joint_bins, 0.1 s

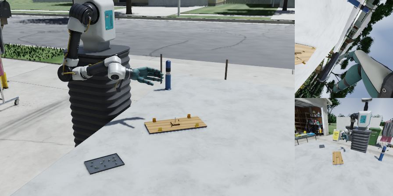R joints -18 12 130 55 -43 -127, 441 -161 228, 98 -2 -19, 1 100 -6, 96, tips 15 -12 123, 21 106 124, 4 106 125, -13 107 121, -27 102 104. Torso joints 430. Base. Camera 1028 -1511 692, -40 84 -35, 91 42 -1

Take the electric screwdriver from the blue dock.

125 129 132 131 129 120 255 128 128 128 128 128 128 128 128 128 128 128 128 128 128 128 128 128 128 128
